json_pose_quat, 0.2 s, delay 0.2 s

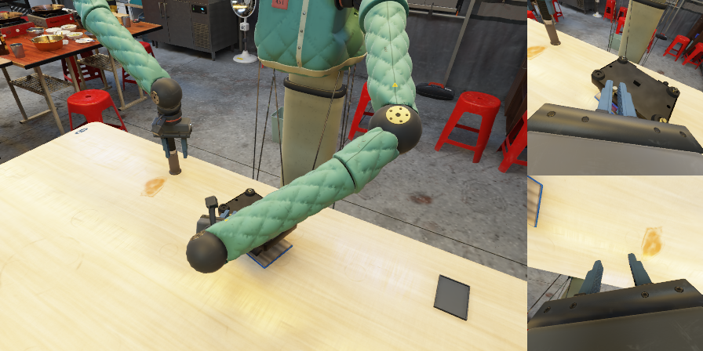R 614 -165 182, 0 0 -100, 50 -87 0, 46. L 740 133 157, -87 -34 -37, -35 94 -4, 11. Camera 1282 541 797, -70 -40 -60, -50 86 2
{"right": {"position": [0.614, -0.165, 0.182], "rotation": [0.001, -0.966, -0.260, -0.001], "gripper": 0.046}, "left": {"position": [0.740, 0.133, 0.157], "rotation": [0.552, 0.135, -0.815, 0.115], "gripper": 0.011}}

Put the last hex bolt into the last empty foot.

{"right": {"position": [0.614, -0.165, 0.181]}, "left": {"position": [0.749, 0.099, 0.148], "rotation": [0.576, 0.121, -0.798, 0.128], "gripper": 0.000}}
